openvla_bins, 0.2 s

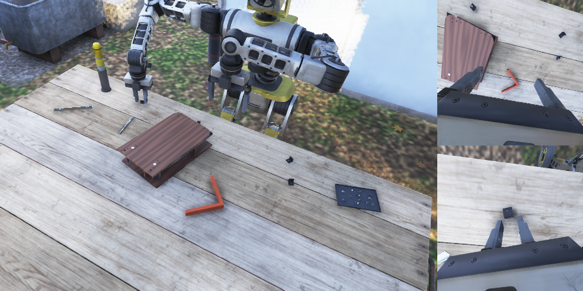R -351 -209 1466, -6 71 70, 99 14 -6, 30. L 29 -143 1057, -6 72 70, 88 36 -30, 110. Base. Camera 921, 6 -71 -70

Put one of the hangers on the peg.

128 131 132 128 128 128 70 128 128 128 128 128 128 255 128 128 128
